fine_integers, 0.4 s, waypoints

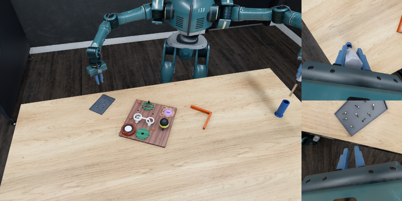R 513 -512 104, 2 2 -100, 74 -67 0, 16. L 535 578 305, 32 -11 -94, -32 -95 0, 28. Base. Camera 1534 -17 1044, -69 -12 -72, -16 99 -1
51255,-51208,10365,-28652,-12660,-415,1625,53453,57803,30472,30015,-4991,5281,2777,0,0,0

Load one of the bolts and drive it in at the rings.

51246,-51204,10354,-28650,-12661,-415,1625,53457,57807,30716,30012,-4991,5304,35,103,-123,0
